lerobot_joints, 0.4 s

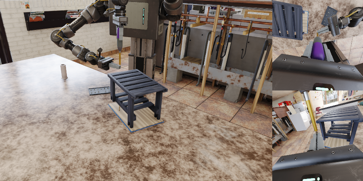R joints 46 43 -100 119 11 3 -138, 366 0 185, 17 98 -9, 99 -17 0, 2. L joints 125 3 -99 120 -65 26 -15, 369 13 372, 0 -1 -100, -71 -71 0, 33. Torso joints 783. Base. Camera 1478 518 624, -85 -30 -44, -35 94 3
{"right_j1.pos": 46.2, "right_j2.pos": 42.9, "right_j3.pos": -99.9, "right_j4.pos": 119.4, "right_j5.pos": 11.5, "right_j6.pos": 3.5, "right_j7.pos": -137.6, "right_grip.pos": 2, "left_j1.pos": 125.2, "left_j2.pos": 3.3, "left_j3.pos": -99.2, "left_j4.pos": 120.4, "left_j5.pos": -65.0, "left_j6.pos": 26.2, "left_j7.pos": -14.8, "left_grip.pos": 30, "t1.pos": 782.6, "forward.pos": 0.0, "left.pos": 0.0, "turn_left.pos": 0.0}

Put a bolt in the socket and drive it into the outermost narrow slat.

{"right_j1.pos": 46.2, "right_j2.pos": 42.8, "right_j3.pos": -99.9, "right_j4.pos": 119.4, "right_j5.pos": 11.5, "right_j6.pos": 3.4, "right_j7.pos": -137.6, "right_grip.pos": 0, "left_j1.pos": 124.9, "left_j2.pos": 3.2, "left_j3.pos": -99.3, "left_j4.pos": 120.5, "left_j5.pos": -64.9, "left_j6.pos": 25.9, "left_j7.pos": -14.7, "left_grip.pos": 0, "t1.pos": 782.7, "forward.pos": 0.0, "left.pos": 0.0, "turn_left.pos": 0.0}
